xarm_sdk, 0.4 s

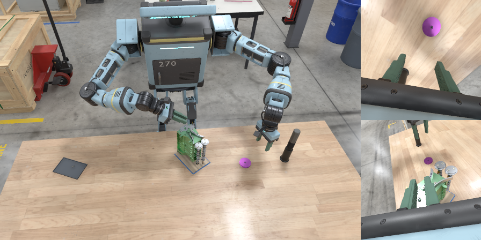R 455 7 271, 14 85 -50, 99 -17 0, 16. L 548 385 162, 0 0 -100, -94 -34 0, 60. Base. Camera 1338 -83 1191, -69 6 -72, 9 100 0
right.set_servo_cartesian([455.4, 6.9, 271.2, -179.5, -60.0, 79.8])
right.set_gripper_position(121)
left.set_servo_cartesian([548.5, 385.5, 162.2, 179.8, 0.2, -69.9])
left.set_gripper_position(461)
base.move(0.0, 0.0, 0.0)

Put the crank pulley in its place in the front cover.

right.set_servo_cartesian([455.5, 6.8, 271.3, -179.5, -60.2, 79.8])
left.set_servo_cartesian([552.8, 324.1, 117.4, 179.8, 0.0, -69.9])
